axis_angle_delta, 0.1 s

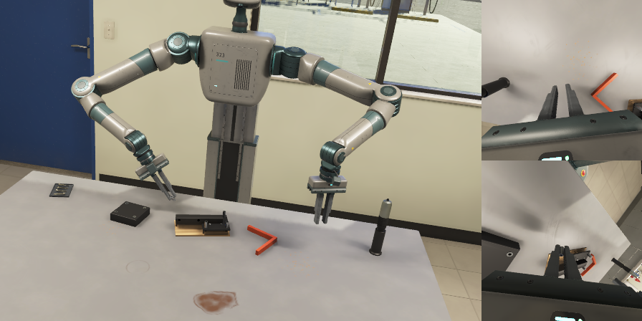R 401 -164 78, 3 60 -80, -34 76 56, 11. L 538 424 149, 0 0 -100, 38 -92 0, 21. Camera 2166 275 1020, -92 -9 -39, -14 99 10

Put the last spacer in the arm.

right position: 1.7 5.6 0.7; rotation: -0.25 -0.77 0.58 19.8; gripper: 0.0
left position: 0.0 0.0 0.0
